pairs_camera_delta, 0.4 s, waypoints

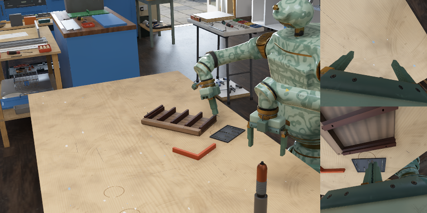R 253 24 1911, 26 96 11, 54 -24 81, 2. L 369 142 1442, 6 93 37, 76 20 -62, 110. Base. Camera 1598, -6 -92 -38

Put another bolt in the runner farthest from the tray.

R: position x=-76 y=-28 z=+54 rotation rx=+5.5 ry=-15.6 rz=+21.1 grip=-1 | L: position x=+0 y=+0 z=+0 grip=+1 | base forward=+0 left=+0 turn_left=+0.0
